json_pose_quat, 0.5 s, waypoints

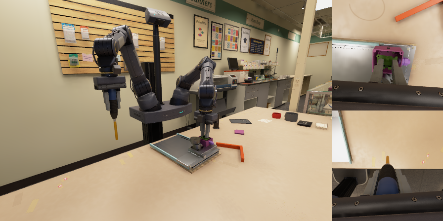R 392 -511 1042, -1 0 -100, 10 -100 0, 32. L 539 -108 851, -1 1 -100, 100 3 -1, 17. Base. Camera 997 -693 1163, -78 58 -24, 60 80 -4
{"right": {"position": [0.392, -0.511, 1.042], "rotation": [0.001, 0.999, 0.050, -0.007], "gripper": 0.032}, "left": {"position": [0.539, -0.108, 0.851], "rotation": [0.005, -0.695, -0.719, 0.002], "gripper": 0.017}, "base": [0.000, 0.000, 0.000]}

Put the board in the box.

{"right": {"position": [0.392, -0.511, 1.043], "rotation": [0.003, 0.999, 0.049, -0.005], "gripper": 0.022}, "left": {"position": [0.539, -0.110, 0.839], "gripper": 0.000}}
